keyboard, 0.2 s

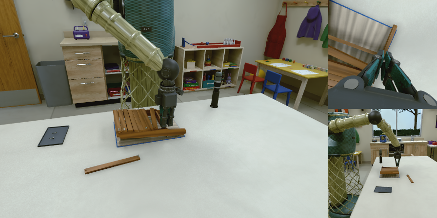R 19 436 745, 0 100 0, 36 0 -93, 5. Base. Camera 517, 1 45 89, 100 -2 0

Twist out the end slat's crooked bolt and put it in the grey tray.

> a1 w2 q6 x5
